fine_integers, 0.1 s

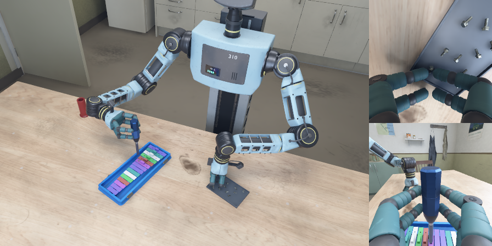R 465 -228 197, 17 98 -6, 99 -17 0, 22, tips 19 -19 130, 19 20 131, -19 20 131, -19 -19 130. L 397 106 -3, 2 -7 -100, 95 30 0, 5, tips 19 11 109, 19 -11 109, -19 -11 109, -19 11 108. Base. Camera 1144 276 987, -68 -29 -67, -42 91 3
46497,-22803,19719,-13831,-11676,-13008,2244,1859,-1889,12962,1857,1975,13084,-1857,1973,13053,-1857,-1904,13039,39658,10615,-304,18226,24919,-667,539,1855,1087,10897,1857,-1072,10899,-1857,-1066,10904,-1857,1051,10849,0,0,0

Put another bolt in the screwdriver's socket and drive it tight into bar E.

46503,-22817,19731,-13837,-11674,-12995,794,1861,576,11710,1857,-1825,10784,-1857,-1733,10808,-1857,1783,10749,39649,10660,-546,18170,24966,-676,839,1855,1190,10997,1857,-1270,11001,-1857,-1118,10858,-1857,1459,11162,-3,3,-1
